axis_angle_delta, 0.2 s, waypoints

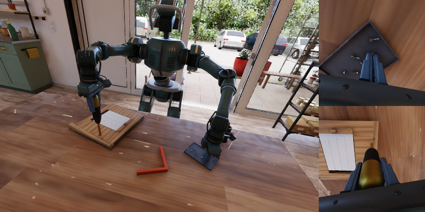R 622 -190 210, -1 -1 -100, 100 0 -1, 36. L 592 345 15, 1 0 -100, 99 12 1, 2. Base. Camera 1106 178 563, -85 -14 -51, -21 97 8

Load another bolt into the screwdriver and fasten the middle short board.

right position: 0.0 0.0 0.2; gripper: 0.0
left position: -0.1 0.1 0.0; gripper: 0.0
base: 0.0 0.0 0.0
